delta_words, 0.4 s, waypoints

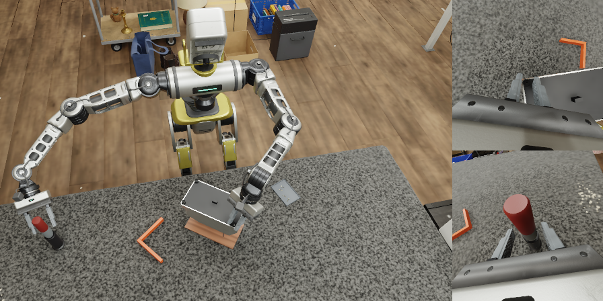R -623 1172 537, 36 61 -70, -89 1 -45, 56. L 57 1104 525, -35 87 -35, -71 0 71, 23. Base. Camera 1316, 2 79 61, 100 -3 0

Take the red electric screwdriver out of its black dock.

R right 2 down 10 near 6 tipaway 0 L tipaway 0 B500500500
